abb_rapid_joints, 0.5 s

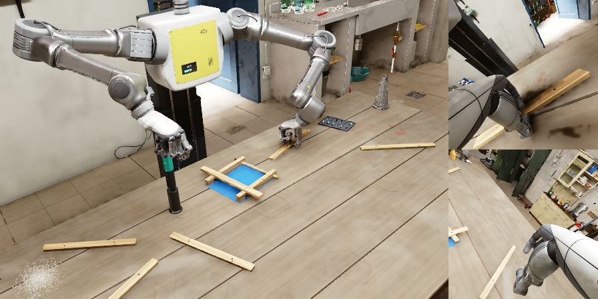R joints 98 98 -110 124 80 -32 26, 577 -402 304, 0 0 -100, 91 42 0, 22, tips 15 24 122, 17 78 123, 7 47 81, -11 43 71. L joints 49 59 -78 115 101 -80 -108, 391 262 8, -2 -1 -100, 98 22 -2, 4, tips 17 -33 123, 20 -60 118, 7 -47 73, -11 -45 65. Torso joints 751. Base. Camera 1450 -844 876, -71 50 -50, 61 79 -7
T_ROB_R: MoveAbsJ [97.9,98.5,-110.5,124.4,80.2,-32.2,26.4], vmax, fine, tool0;
T_ROB_R: g_MoveTo 22.3;
T_ROB_R: Set_thumb [15.3,23.7,122.2];
T_ROB_R: Set_index [17.2,77.5,123.5];
T_ROB_R: Set_middle [7.0,46.9,80.6];
T_ROB_R: Set_ring [-10.5,43.2,71.4];
T_ROB_L: MoveAbsJ [49.3,59.4,-78.3,114.5,100.8,-80.2,-108.5], vmax, fine, tool0;
T_ROB_L: g_MoveTo 4.0;
T_ROB_L: Set_thumb [16.8,-33.3,122.9];
T_ROB_L: Set_index [20.0,-59.7,117.6];
T_ROB_L: Set_middle [7.2,-47.3,72.9];
T_ROB_L: Set_ring [-10.7,-44.8,65.0];
Set_torso [751.5];
Set_base [0.0,0.0,0.0];

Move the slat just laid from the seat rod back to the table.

T_ROB_R: MoveAbsJ [98.0,98.5,-110.5,124.4,80.3,-32.2,26.3], vmax, fine, tool0;
T_ROB_R: g_MoveTo 22.2;
T_ROB_R: Set_thumb [15.5,24.0,122.3];
T_ROB_R: Set_index [17.1,78.0,123.8];
T_ROB_R: Set_middle [7.0,46.9,80.7];
T_ROB_R: Set_ring [-10.5,43.2,71.9];
T_ROB_L: MoveAbsJ [48.9,59.3,-78.5,114.5,100.4,-79.8,-108.7], vmax, fine, tool0;
T_ROB_L: g_MoveTo 24.5;
T_ROB_L: Set_thumb [15.8,-24.3,121.9];
T_ROB_L: Set_index [16.1,-83.4,125.0];
T_ROB_L: Set_middle [7.1,-47.4,80.3];
T_ROB_L: Set_ring [-10.7,-43.8,71.0];
Set_base [-0.1,0.0,0.0];
